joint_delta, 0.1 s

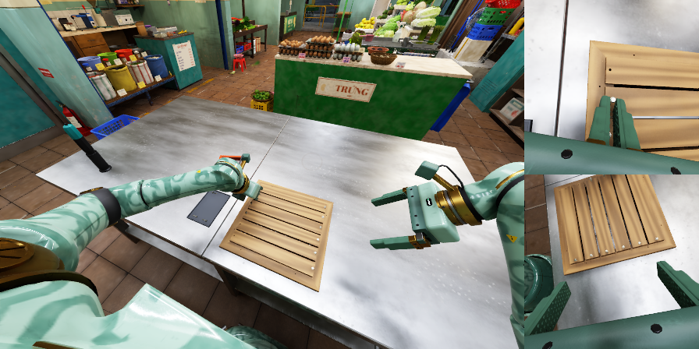R joints 43 27 -19 113 124 -134 12, 461 -136 192, 1 59 -81, 100 -3 -1, 110. L joints 44 48 -53 112 60 -81 68, 523 216 50, 49 -16 -86, -17 -98 8, 6. Torso joints 285. Base. Head 23 46. Camera 162 32 562, 64 27 -72, 39 -92 0

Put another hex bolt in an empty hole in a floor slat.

L497501500500497504499494 B500500500 E501500
